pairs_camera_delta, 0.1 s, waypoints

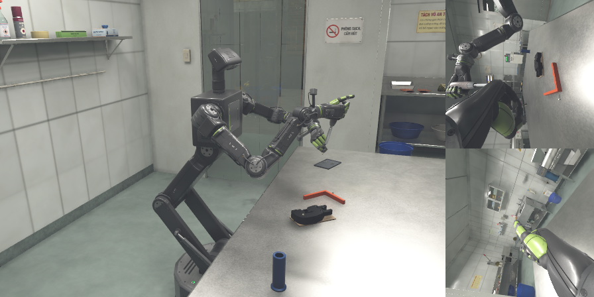R 524 -213 1639, 53 -48 70, 85 34 -40, 0, tips 66 95 80, 22 47 77, 5 45 76, -12 44 75, -29 47 75. L 508 20 1835, 52 77 -36, 56 1 83, 0, tips 18 -41 106, 19 -53 107, 7 -45 62, -10 -43 56, -22 -41 51. Base. Camera 749, -2 -95 -30

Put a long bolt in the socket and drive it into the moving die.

R: position x=+0 y=-1 z=-1 rotation rx=-0.1 ry=+0.3 rz=+0.4 thumb thumb_x=-1 thumb_y=+1 thumb_z=+0 index index_x=+0 index_y=+0 index_z=-3 middle middle_x=+0 middle_y=+1 middle_z=-3 ring ring_x=+0 ring_y=+1 ring_z=-3 little little_x=+0 little_y=+0 little_z=-2 | L: position x=-9 y=-5 z=-30 rotation rx=+0.4 ry=+9.1 rz=-2.2 thumb thumb_x=+2 thumb_y=-12 thumb_z=-6 index index_x=+3 index_y=+13 index_z=-9 middle middle_x=+0 middle_y=+0 middle_z=+0 ring ring_x=+0 ring_y=+0 ring_z=+0 little little_x=+1 little_y=+0 little_z=+1 | base forward=+0 left=+0 turn_left=+0.0
